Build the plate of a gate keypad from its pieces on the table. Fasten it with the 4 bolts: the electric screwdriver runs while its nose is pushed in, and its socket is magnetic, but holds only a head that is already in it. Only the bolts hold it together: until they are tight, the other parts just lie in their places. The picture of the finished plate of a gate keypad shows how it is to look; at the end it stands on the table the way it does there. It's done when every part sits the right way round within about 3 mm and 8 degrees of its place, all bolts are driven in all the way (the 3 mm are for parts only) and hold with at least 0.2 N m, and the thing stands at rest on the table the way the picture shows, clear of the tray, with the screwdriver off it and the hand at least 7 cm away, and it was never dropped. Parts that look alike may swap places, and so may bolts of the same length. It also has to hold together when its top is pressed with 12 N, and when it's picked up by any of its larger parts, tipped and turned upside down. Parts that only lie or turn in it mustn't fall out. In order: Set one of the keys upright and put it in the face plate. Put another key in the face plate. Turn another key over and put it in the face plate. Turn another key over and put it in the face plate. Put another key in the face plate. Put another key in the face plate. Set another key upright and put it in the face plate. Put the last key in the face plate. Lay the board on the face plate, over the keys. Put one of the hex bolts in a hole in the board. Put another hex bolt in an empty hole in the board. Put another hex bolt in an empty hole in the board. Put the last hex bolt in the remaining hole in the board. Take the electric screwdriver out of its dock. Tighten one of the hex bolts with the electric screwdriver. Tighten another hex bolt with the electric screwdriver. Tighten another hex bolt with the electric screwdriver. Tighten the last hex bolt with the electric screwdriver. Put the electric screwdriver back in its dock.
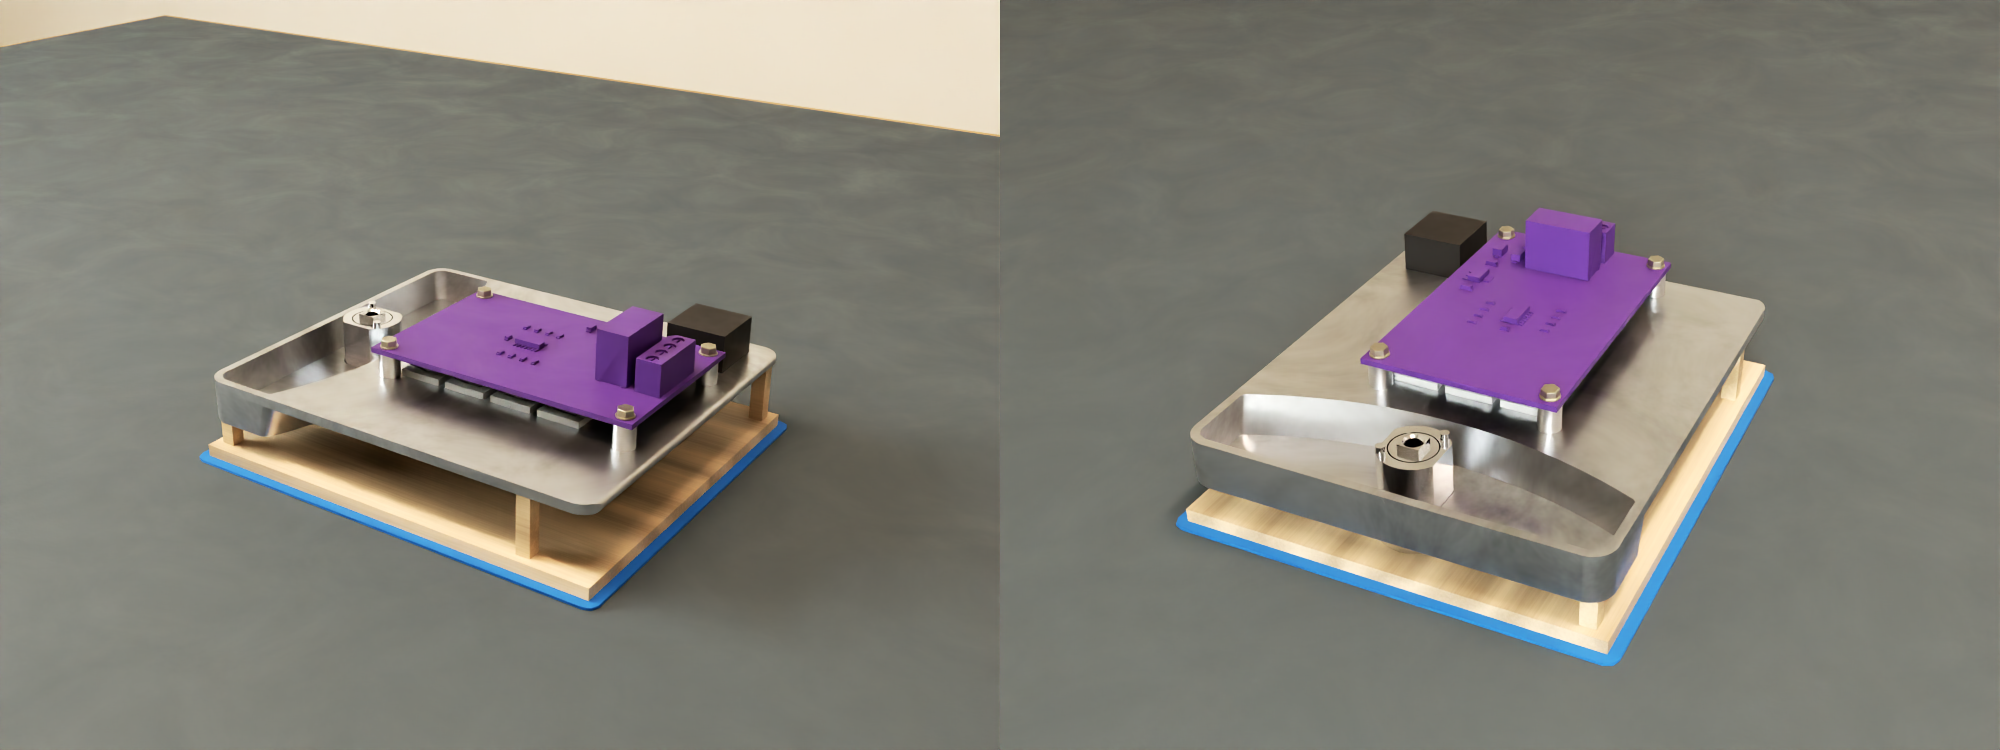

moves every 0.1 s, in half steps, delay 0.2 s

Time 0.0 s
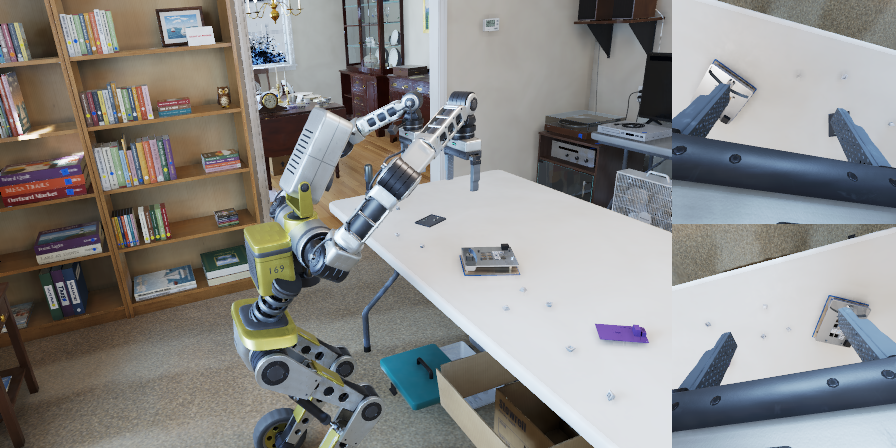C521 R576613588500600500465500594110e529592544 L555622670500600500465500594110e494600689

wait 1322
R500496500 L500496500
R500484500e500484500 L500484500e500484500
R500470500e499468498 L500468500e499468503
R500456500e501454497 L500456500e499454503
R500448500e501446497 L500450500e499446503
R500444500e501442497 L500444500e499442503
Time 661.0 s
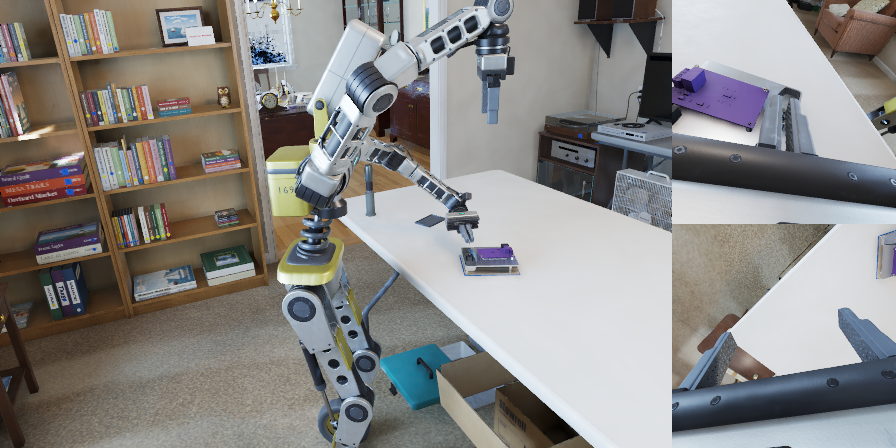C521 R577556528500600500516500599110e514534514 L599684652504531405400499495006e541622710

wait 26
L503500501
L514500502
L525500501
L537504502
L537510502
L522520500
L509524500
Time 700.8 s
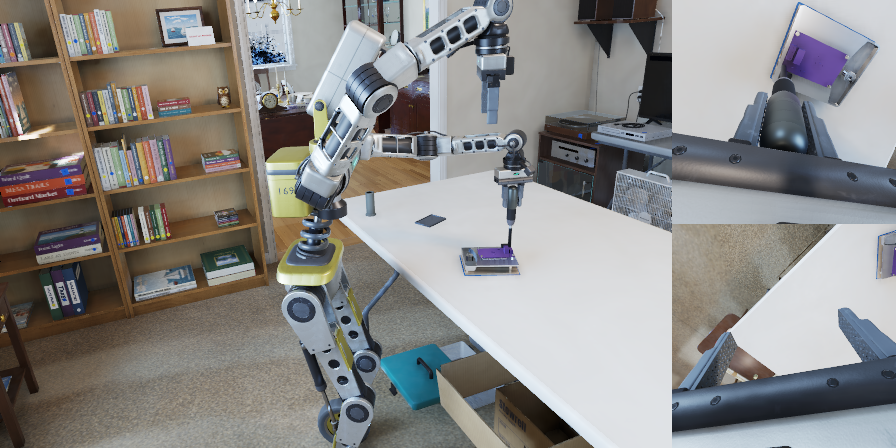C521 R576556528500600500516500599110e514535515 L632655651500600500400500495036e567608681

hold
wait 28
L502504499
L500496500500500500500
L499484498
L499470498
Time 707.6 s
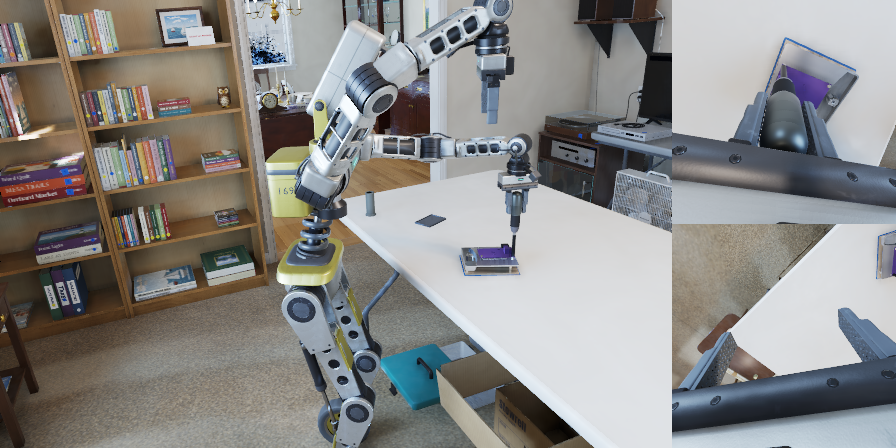C521 R576556528500600500516500599110e514535515 L631655635500600500400500495036e570608673

L500510500
hold
hold
hold
hold
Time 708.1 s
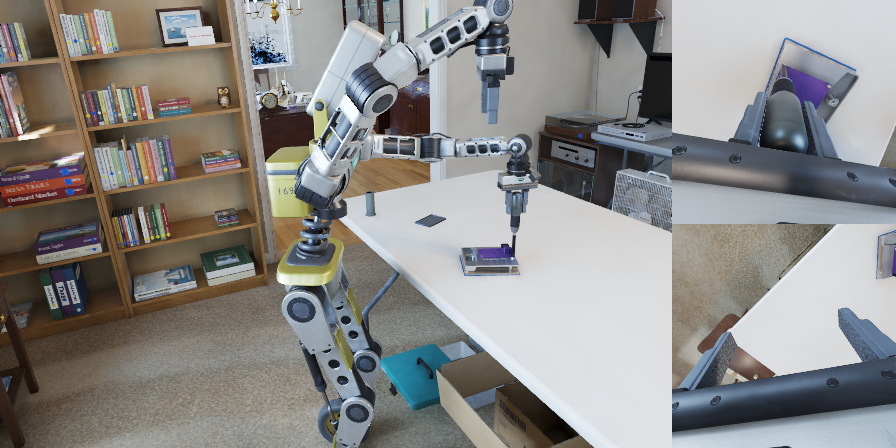C521 R576556528500600500516500599110e514535515 L631655635500600500400500495036e570608673

L500510500
hold
hold
hold
hold
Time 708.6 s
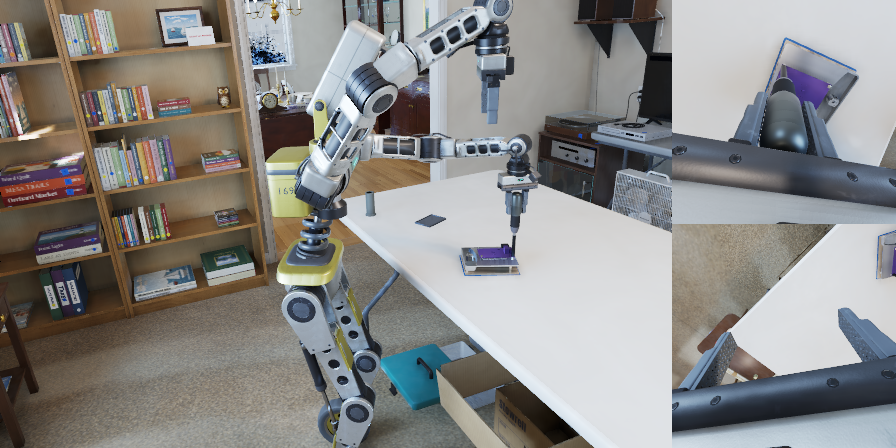C521 R576556528500600500516500599110e514535515 L631655635500600500400500495036e570608673

hold
hold
hold
hold
L500510500
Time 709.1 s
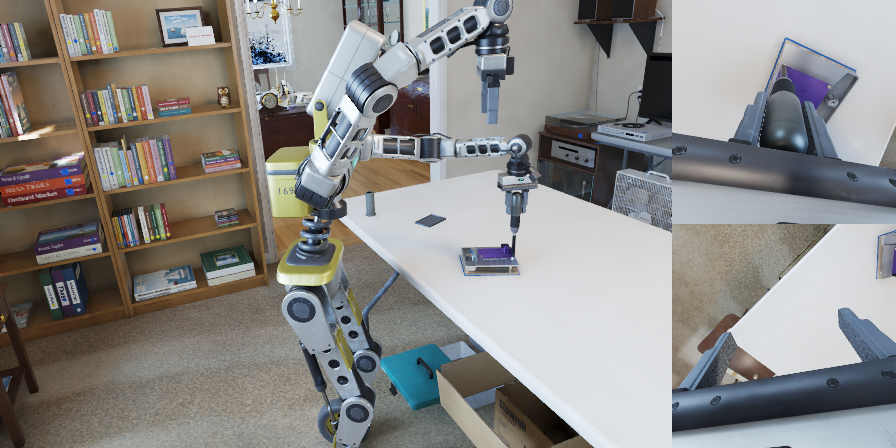C521 R576556528500600500516500599110e514535515 L631655635500600500400500494036e570608673

hold
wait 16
L500506500
L500496500
L499486498
L497476499
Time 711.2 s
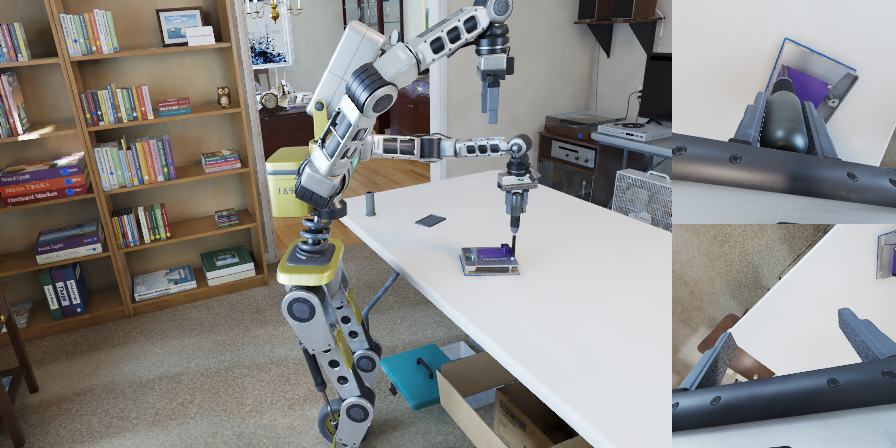C521 R576556528500600500516500599110e514535515 L631655635500600500400500495036e570608673

L485466501
L460474504
L438488506
L426494508
L421498508
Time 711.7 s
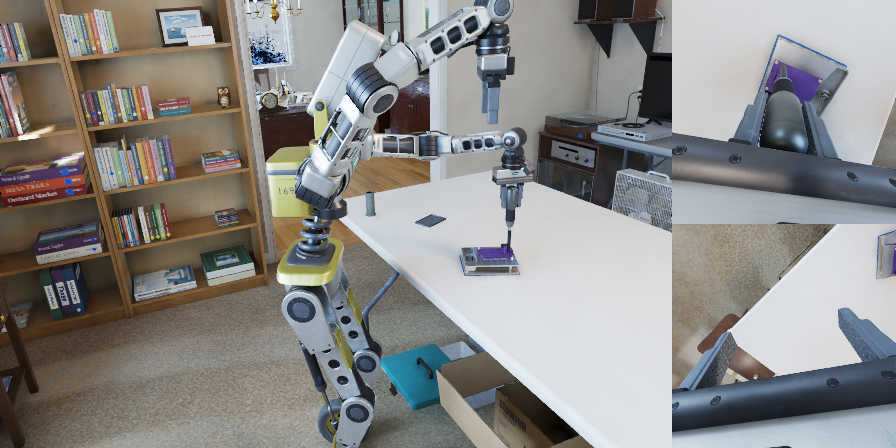C521 R577556528500600500516500599110e514535515 L625650636501600500400501495036e569607678

L423504507e472504552
L436510507
L464514504
L487516502
L496514500
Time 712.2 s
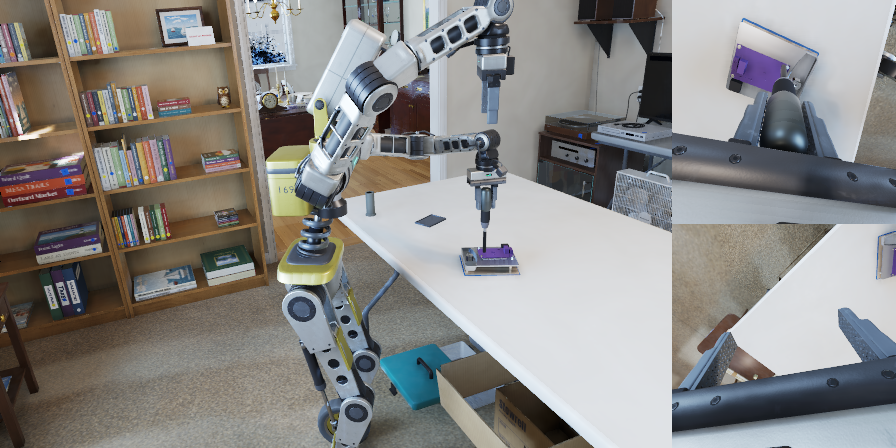C521 R577556528500600500516500599110e514534514 L606651638501600500400501495036e562610692

L498512501
L501508502
L501512502
L501512502
L501512502
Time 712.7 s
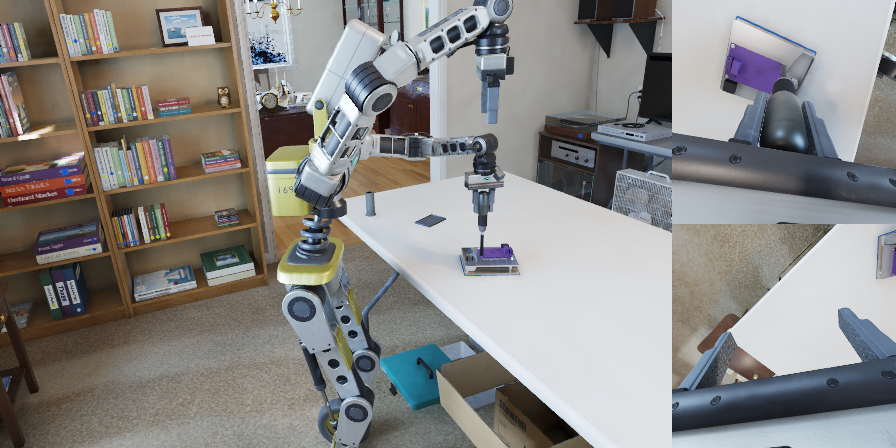C521 R576556528500600500516500599110e514534514 L605653638500600500400500495036e561611693

L501512502
L501512502
hold
hold
L500510500
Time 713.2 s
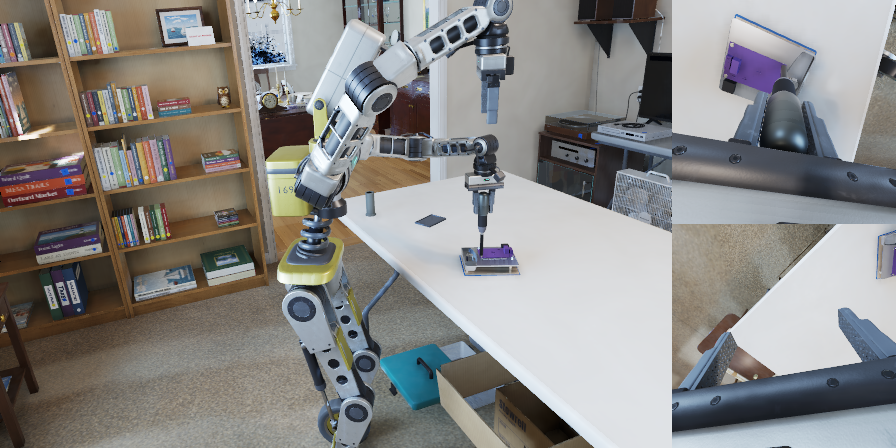C521 R576556528500600500516500599110e514534514 L605654638500600500400500495036e561611693

hold
hold
hold
L500510500
hold
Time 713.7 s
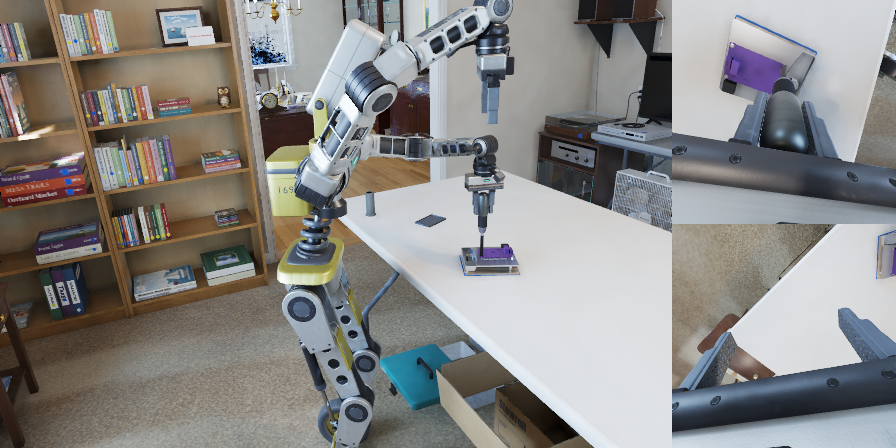C521 R576556528500600500516500599110e514534514 L605655638500600500400500495036e560611693

hold
hold
hold
hold
L500510500
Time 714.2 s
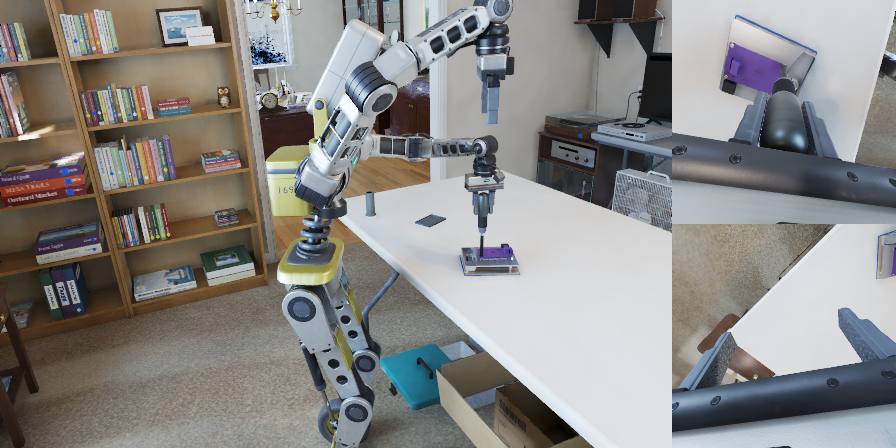C521 R576556528500600500516500599110e514534514 L605655638500600500400500495036e560612693

hold
hold
hold
hold
hold
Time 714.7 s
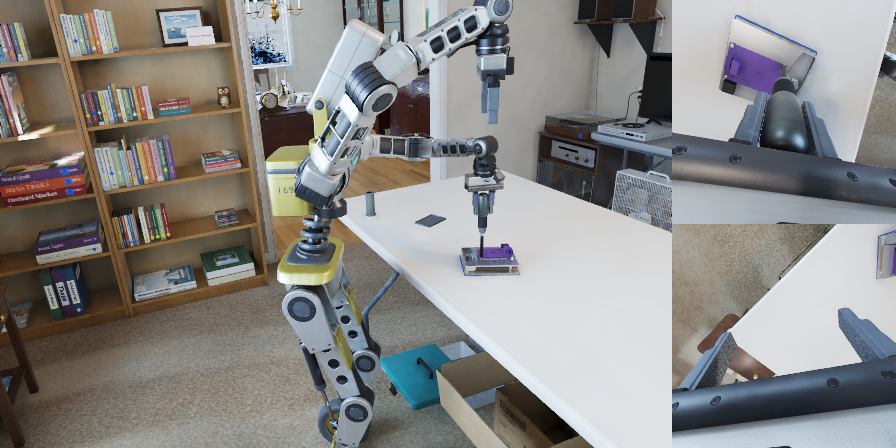C521 R576556528500600500516500599110e514534514 L605655638500600500400500495036e560612693

L500510500
hold
hold
hold
hold
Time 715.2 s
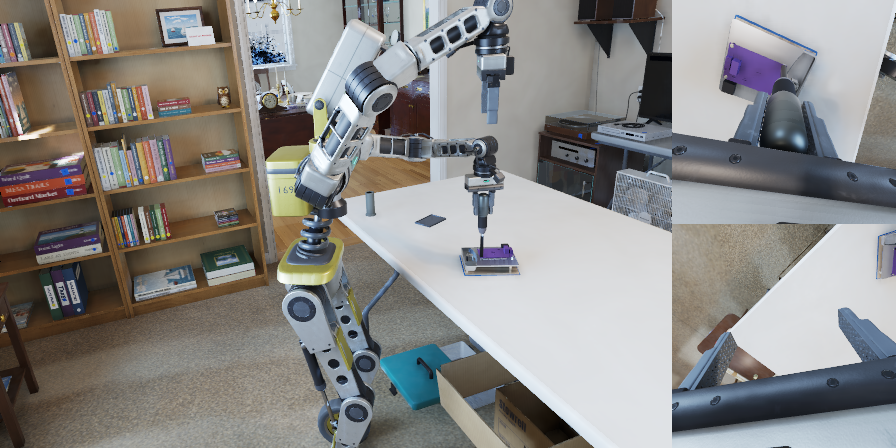C521 R576556528500600500516500599110e514534514 L605655638500600500400500495036e560612693

L500510500
hold
hold
hold
hold
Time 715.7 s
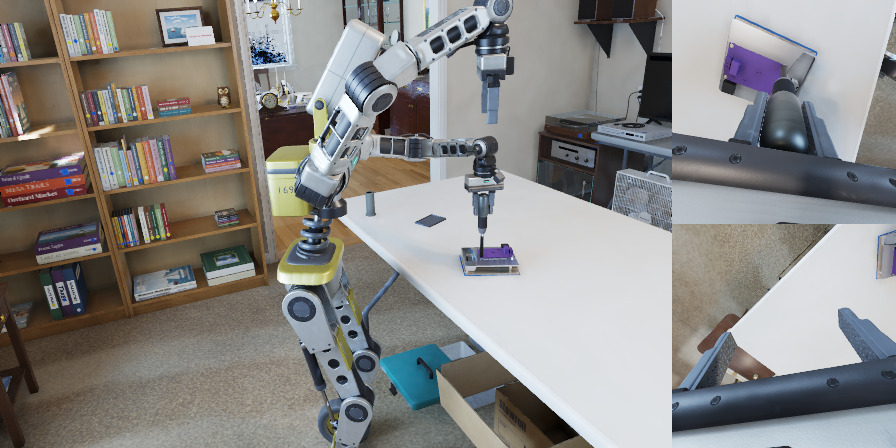C521 R576556528500600500516500599110e514534514 L605655638500600500400500495036e560612693

hold
hold
hold
hold
hold
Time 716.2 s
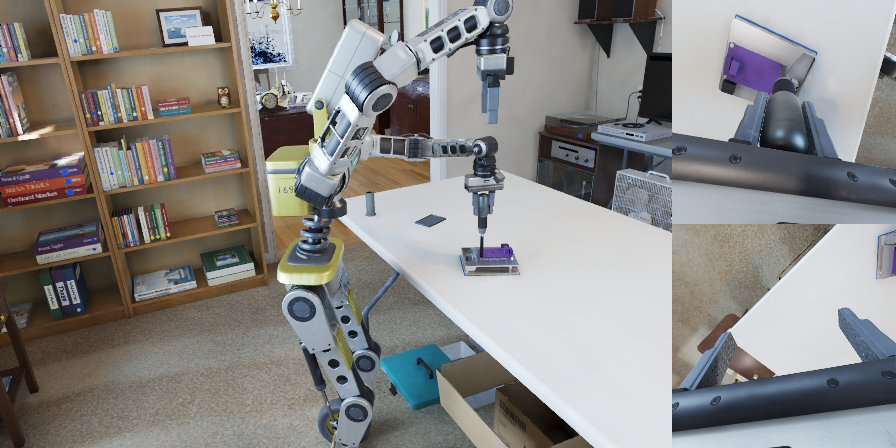C521 R576556528500600500516500599110e514534514 L605655638500600500400500495036e560612693

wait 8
L500502500
L500494500
L500488500
L499480498
L500466504
L503460514
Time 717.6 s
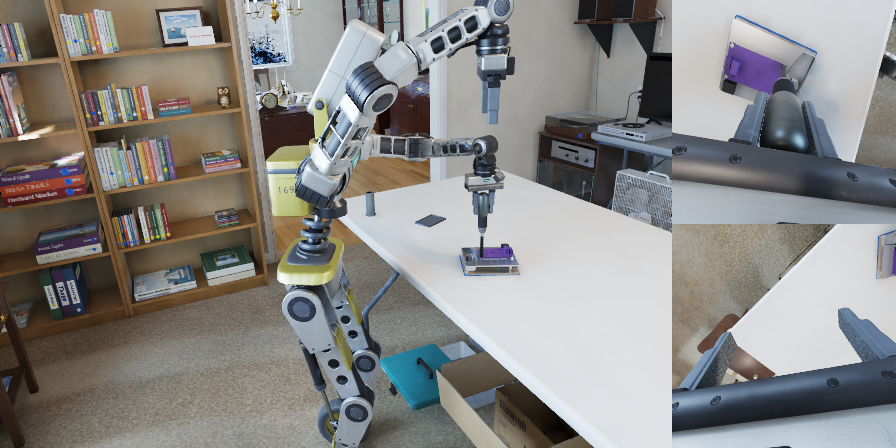C521 R577556528500600500516500599110e514534514 L605655638500600500400500495036e560612693

L505462533
L505468551
L504478561
L503492564
L503500546
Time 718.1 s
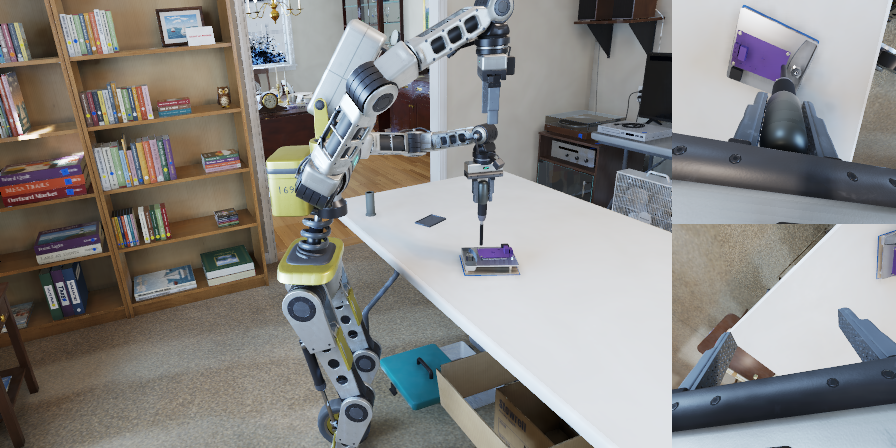C521 R577556528500600500516500599110e514534514 L606645645500600500400500495036e559607697

L502502526
hold
L499498503
hold
hold
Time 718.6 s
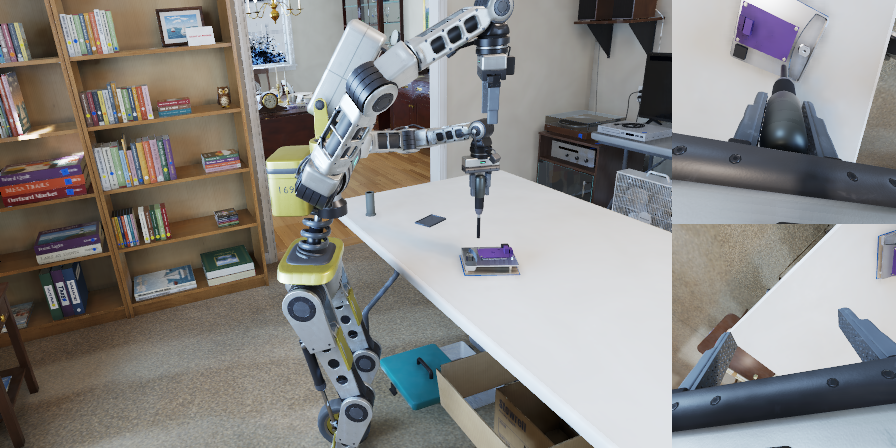C521 R577556528500600500516500599110e514534514 L607645655500600500400500495036e555606703

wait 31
L501500497
L502508495
L501518493
L501528493
L502532495
L501526497
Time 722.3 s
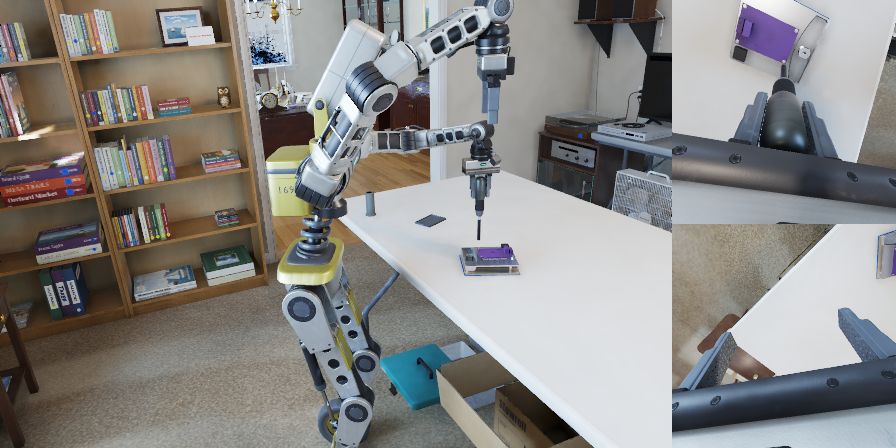C521 R577556528500600500516500599110e514534514 L607647654500600500400500495036e555607702

L500516500
L498510501
L500508500
L500512500
L502514499
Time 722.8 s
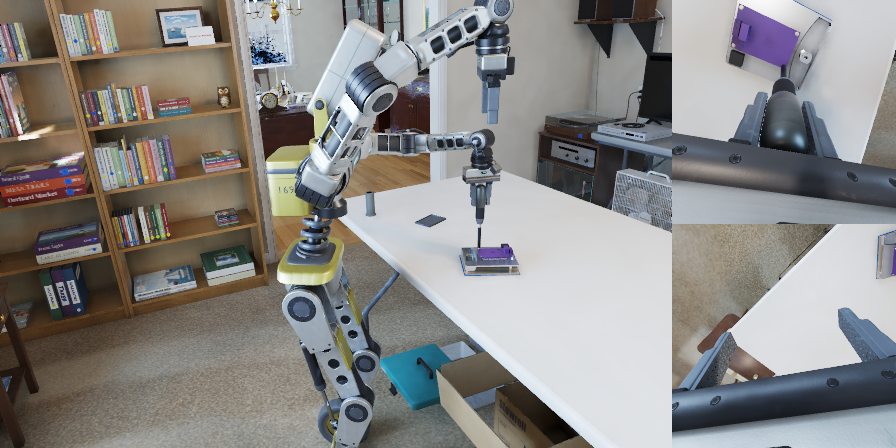C521 R577556528500600500516500599110e514534514 L607653654500600500400500495036e555609702

L502514499
hold
hold
L500508500
hold
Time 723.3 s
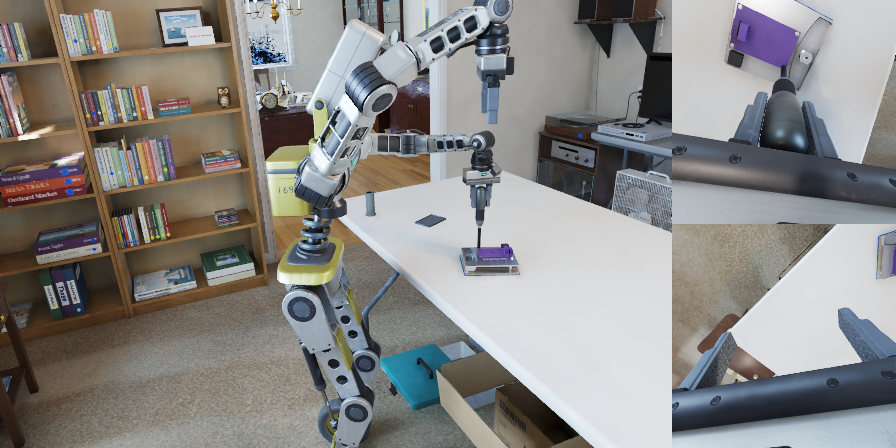C521 R576556528500600500516500599110e514534514 L607655653500600500400500495036e555610702

hold
L502510499
L500510500
L500510500
hold
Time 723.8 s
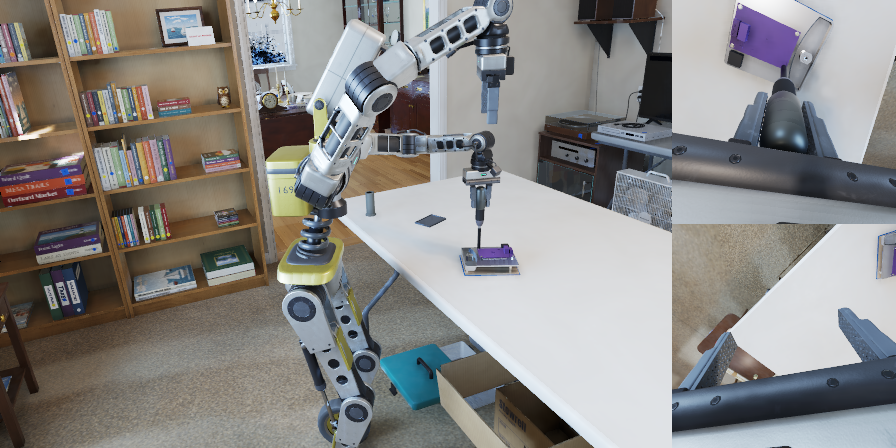C521 R576556528500600500516500599110e514534514 L607655653500600500400500495036e555610702

hold
hold
hold
hold
L502510499
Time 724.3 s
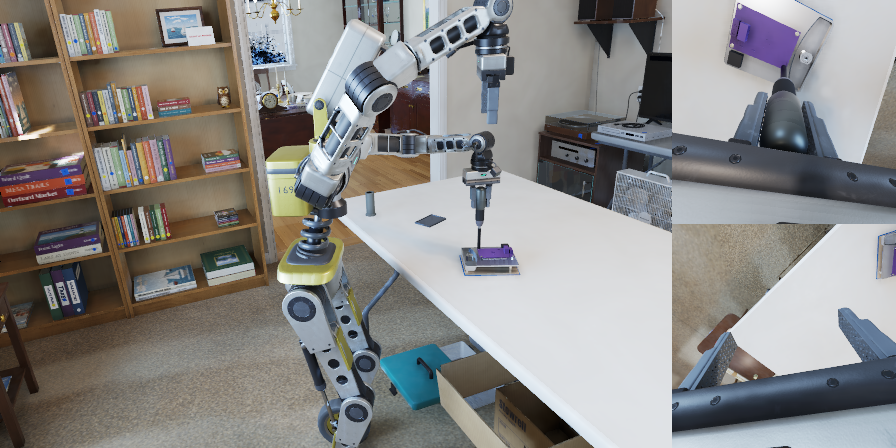C521 R576556528500600500516500599110e514534514 L607655653500600500400500495036e555610702

hold
hold
hold
L500510500
hold
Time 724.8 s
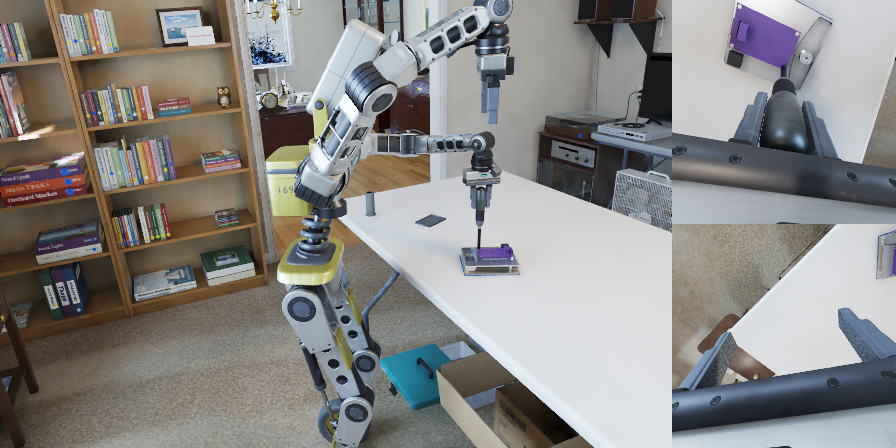C521 R576556528500600500516500599110e514534514 L607655653500600500400500495036e555610702

hold
hold
hold
hold
L500510500
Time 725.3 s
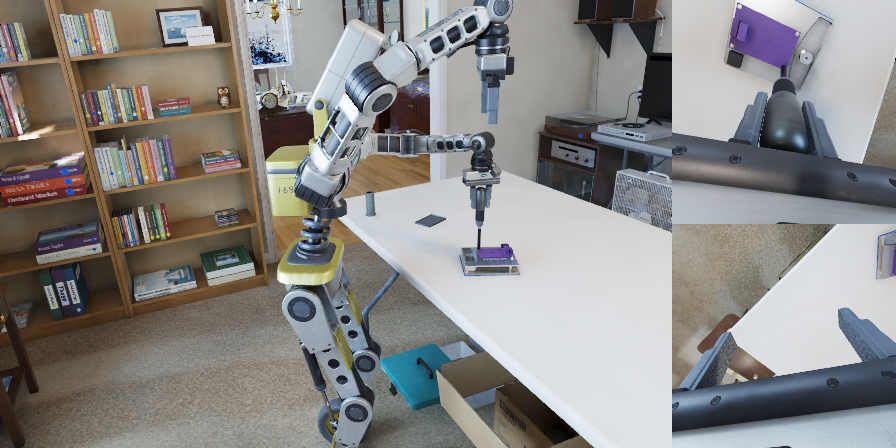C521 R576556528500600500516500599110e514534514 L607655653500600500400500495036e555610702

hold
hold
hold
L502510499
hold
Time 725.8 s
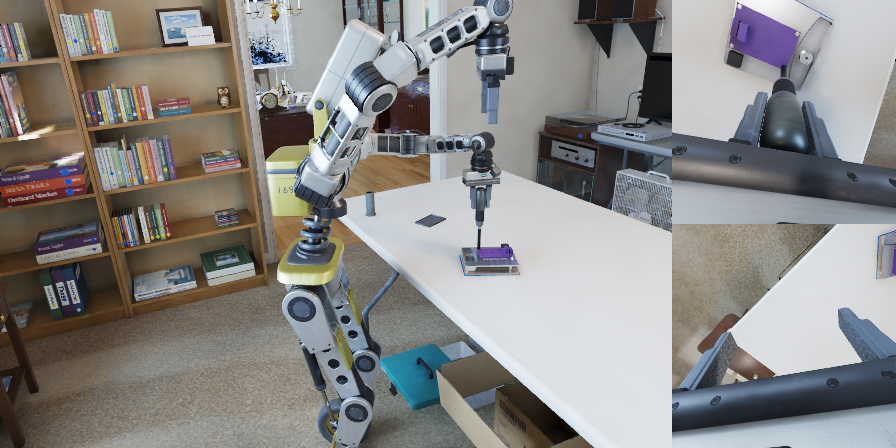C521 R576556528500600500516500599110e514534514 L607656653500600500400500495036e555610702

hold
hold
hold
hold
hold
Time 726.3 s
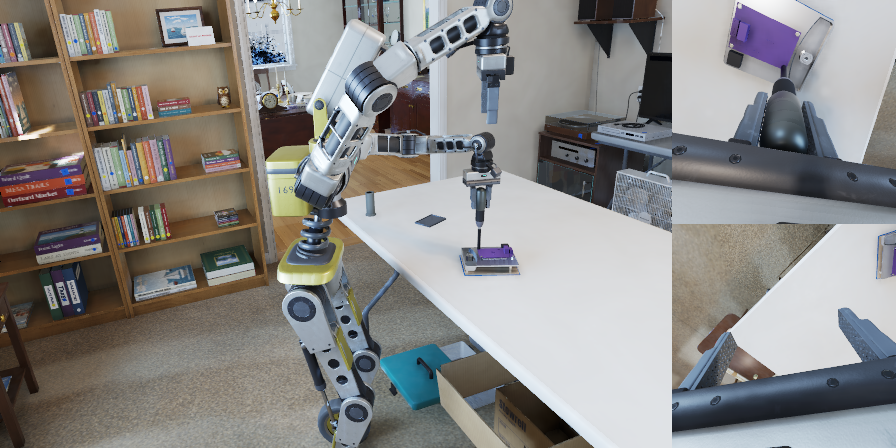C521 R576556528500600500516500599110e514534514 L607656653500600500400500495036e555610702

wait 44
L500502500
L500494500500500500500
L500484500
L500476500
L500456500
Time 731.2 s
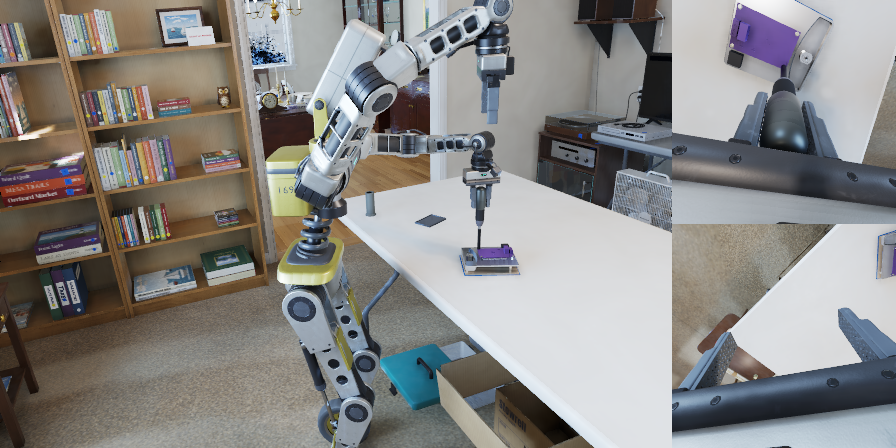C521 R577556528500600500516500599110e514534514 L607655653500600500400500495036e555610702

L497446504
L491446513500498500500
L481454530500494500500e484474526
L466466553500490500500e463468547
L454480572500488500500
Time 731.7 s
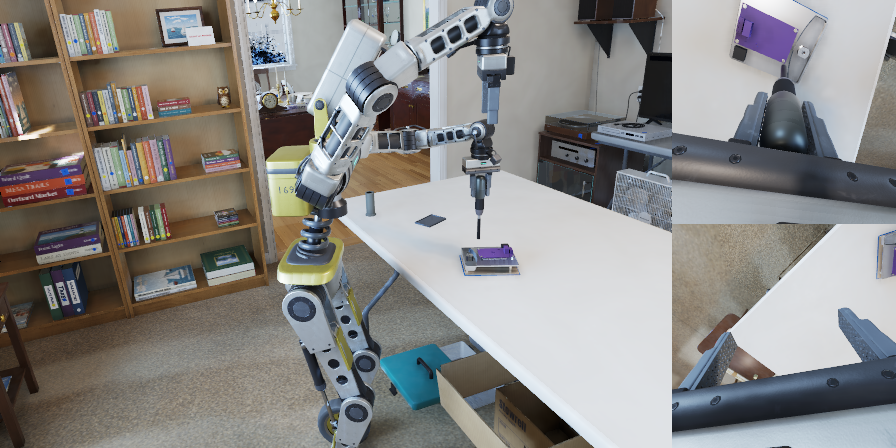C521 R577556528500600500516500599110e514534514 L607644655500600500400500494036e555606703

L445490586500486500500
L442492589500484500500
L441494592501484502500
L441496592501486502500
L440496590500484500500
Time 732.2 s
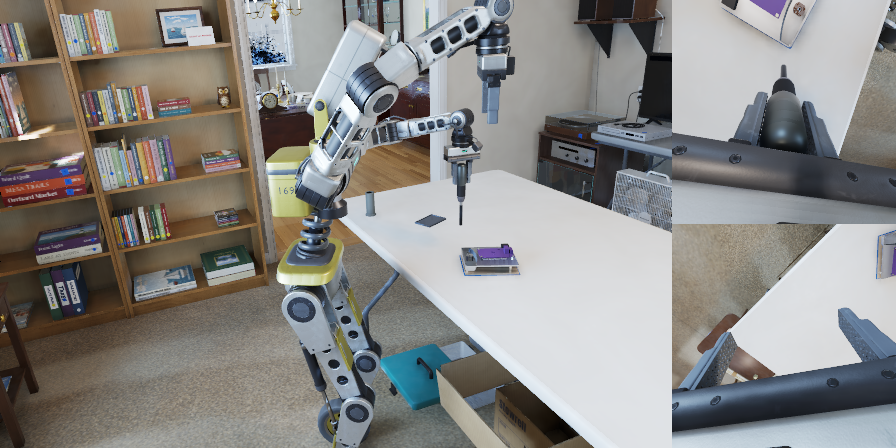C521 R577556528500600500516500599110e514535515 L594639675501600500402501482036e539600718

L437494589500484500500
L437492589500484500500
L438490587500486500500
L441492588501486502500
L443494587501484502500
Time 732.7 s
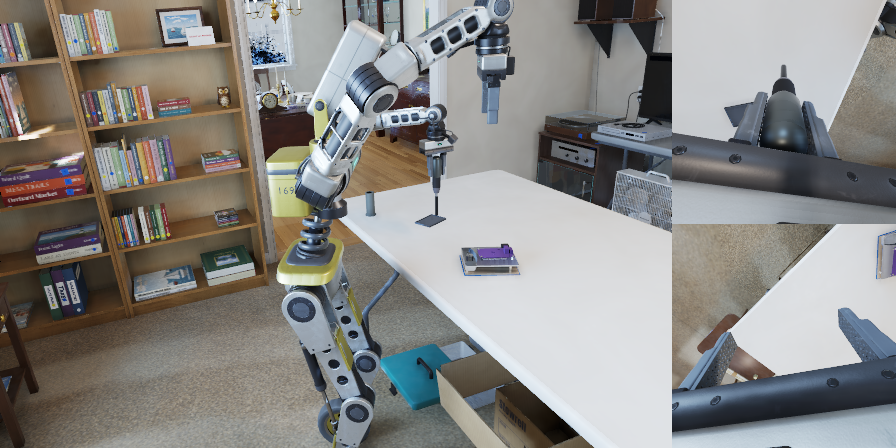C521 R577556528500600500516500599110e514535515 L577638700501600500405500468036e512591729

L444496589500484500500
L444496589500484500500
L443494587500484500500
L443494587500484500500
L444494589502484499500
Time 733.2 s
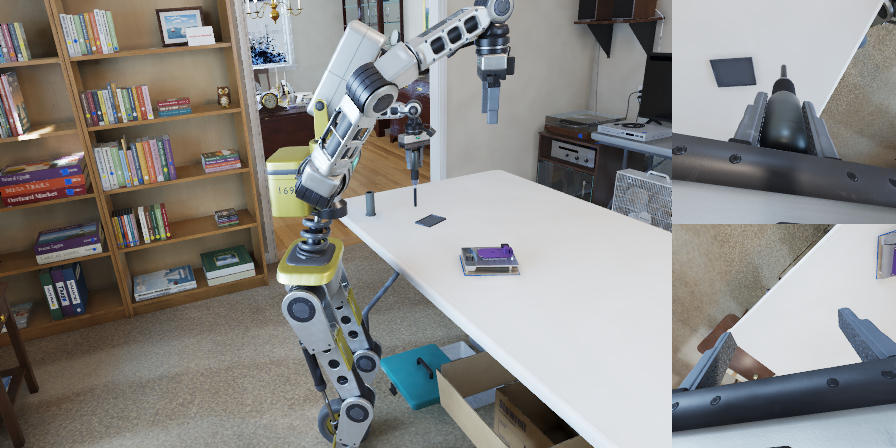C521 R577556528500600500516500599110e514535515 L562637724500600500411500454036e489582729

L442494589501486502500
L442494589500486500500e469498491
L441496592500484500500
L440494590502484499500
L441494588503484501500
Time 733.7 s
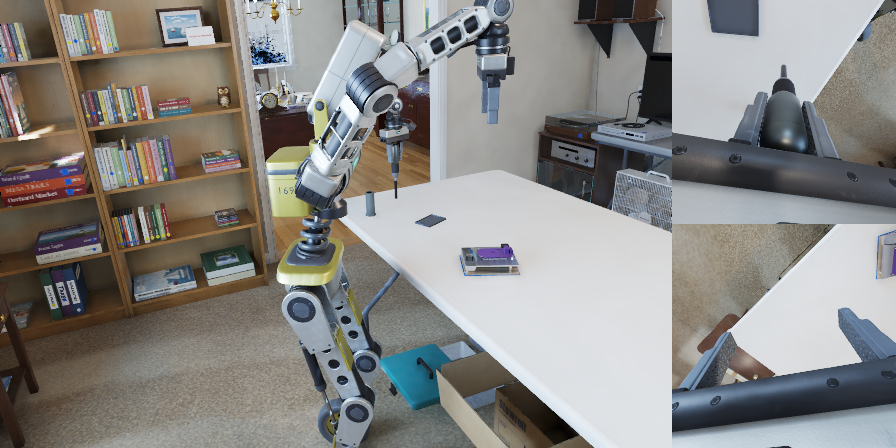C521 R577556528500600500516500599110e514535515 L546636749500600499419500442036e477579726

L441492588501484502500
L442494585500484500500
L449496577500486500500
L459498565501490502500
L472500543501492502500
